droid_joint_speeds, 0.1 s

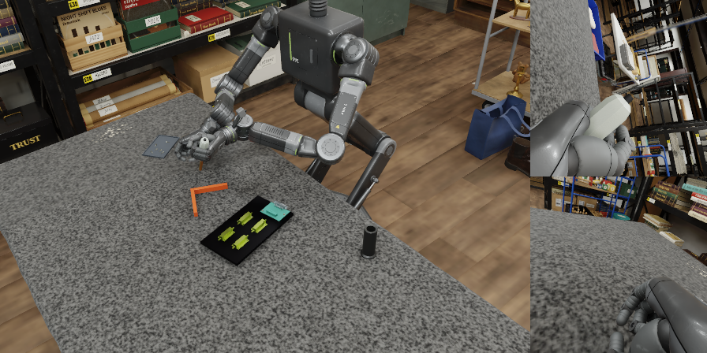R joints 38 17 -53 95 -10 -89 99, 558 -105 61, 37 15 -92, 69 -70 17, 2, tips 18 34 107, 19 59 108, 6 43 74, -10 40 66, -22 39 59. L joints 44 19 -57 95 143 61 12, 636 58 261, 82 -50 26, -57 -74 36, 0, tips 35 -65 102, 20 -40 65, 5 -38 65, -10 -34 61, -22 -33 58. Torso joints 293. Base. Camera 1223 1295 1155, -46 -64 -61, -78 62 -5

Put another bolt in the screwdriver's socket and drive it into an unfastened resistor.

[-0.15, 0.13, 0.31, 0.09, 0.00, -0.42, 0.15, 0.98, 0.000, 0.000, 0.000, 0.000, 0.000, 0.000, 0.000, 0.000, 0.000, 0.000, 0.000, 0.000, 0.000, 0.000, 0.000, 0.00, -0.04, 0.01, -0.01, 0.03, 0.01, 0.00, 1.00, 0.000, 0.000, 0.000, 0.000, 0.000, 0.000, 0.000, 0.000, 0.000, 0.000, 0.000, 0.000, 0.000, 0.000, 0.000, 0.000, 0.000, 0.000, 0.00]
